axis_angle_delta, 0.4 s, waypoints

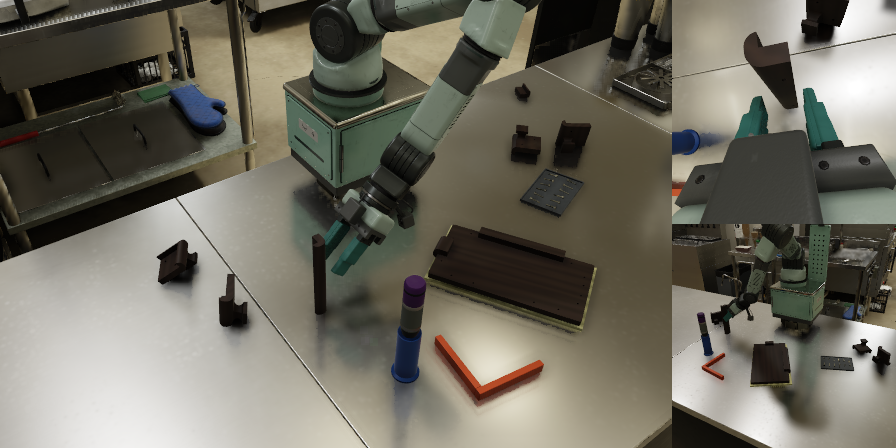R 300 -270 110, 0 -71 -71, -100 0 0, 42. Camera 972 -709 882, -63 42 -65, 56 83 0

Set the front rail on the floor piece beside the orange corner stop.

position: 0.0 -1.1 -1.4; rotation: -0.15 0.02 -0.99 0.2; gripper: 5.0
